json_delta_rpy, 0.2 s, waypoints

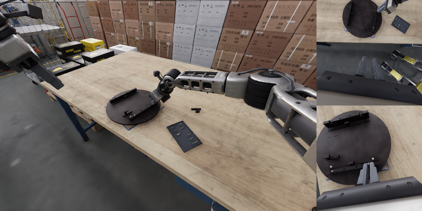R 639 -116 63, 45 28 -85, 54 -84 1, 6. L 477 185 307, 18 -29 -94, -85 -52 0, 16. Base. Head -13 40. Camera 123 -19 477, 75 -17 -64, -22 -97 0

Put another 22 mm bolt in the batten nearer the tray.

{"right": {"position": {"x": -1.0, "y": 0.2, "z": -3.0}, "rotation": {"roll": -0.2, "pitch": -0.1, "yaw": 0.1}, "grip": 0.00}, "left": {"position": {"x": 0.0, "y": -0.7, "z": -0.4}, "rotation": {"roll": 0.1, "pitch": 0.1, "yaw": -0.1}, "grip": 0.14}, "head": {"pan": 0.4, "tilt": 0.0}}
